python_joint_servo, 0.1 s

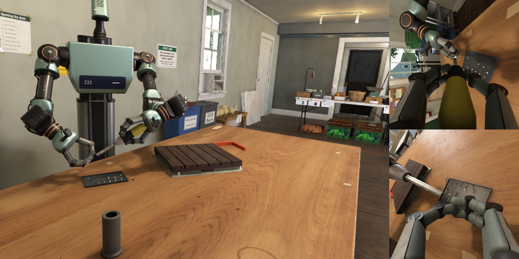R joints 23 10 85 54 -82 72, 615 -138 831, 35 70 -63, 48 -71 -52, 0, tips 0 -3 129, 12 3 130, -12 3 130. L joints 43 -6 62 56 -96 -68, 620 -18 914, -2 -87 -49, -14 48 -86, 23, tips 0 25 145, 12 -13 146, -12 -17 146. Torso joints 641. Base. Camera 1605 -280 1168, -85 48 -21, 48 88 5
right.servo_j([0.399, 0.168, 1.483, 0.950, -1.437, 1.252])
right.gripper.move(0.000)
right.move_thumb(0.000, -0.003, 0.129)
right.move_index(0.012, 0.003, 0.130)
right.move_middle(-0.012, 0.003, 0.130)
left.servo_j([0.749, -0.106, 1.081, 0.985, -1.669, -1.182])
left.gripper.move(0.023)
left.move_thumb(0.000, 0.025, 0.145)
left.move_index(0.012, -0.013, 0.146)
left.move_middle(-0.012, -0.017, 0.146)
torso.move(0.641)
base.move(0.000, 0.000, 0.000)

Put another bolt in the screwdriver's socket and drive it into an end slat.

right.servo_j([0.419, 0.151, 1.484, 0.906, -1.474, 1.292])
right.move_thumb(0.000, 0.000, 0.126)
right.move_index(0.012, 0.001, 0.129)
right.move_middle(-0.012, -0.001, 0.128)
left.servo_j([0.749, -0.106, 1.084, 0.985, -1.670, -1.180])
left.gripper.move(0.008)
left.move_thumb(0.000, 0.002, 0.137)
left.move_index(0.012, 0.001, 0.140)
left.move_middle(-0.012, 0.000, 0.139)
